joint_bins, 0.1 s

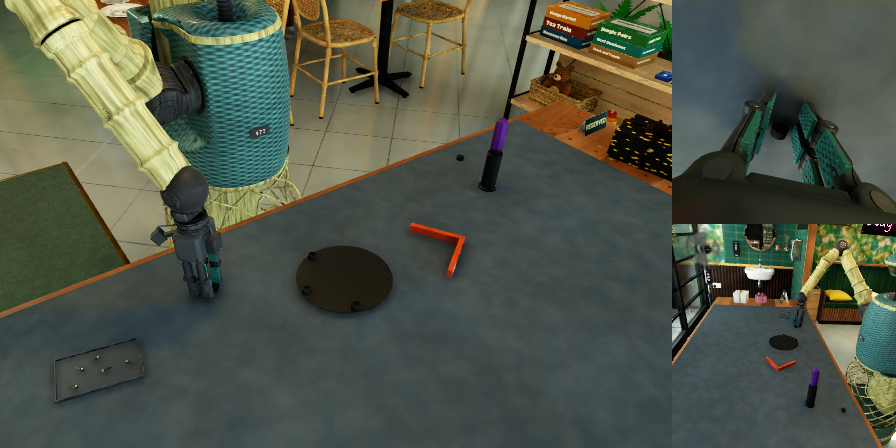R joints 157 31 1 126 -49 -36 -11, 577 -350 23, 4 3 -100, -64 77 0, 32. Torso joints 430. Camera 1401 -633 830, -63 48 -61, 58 81 3

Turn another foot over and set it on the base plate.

122 119 132 122 134 114 128 73 128
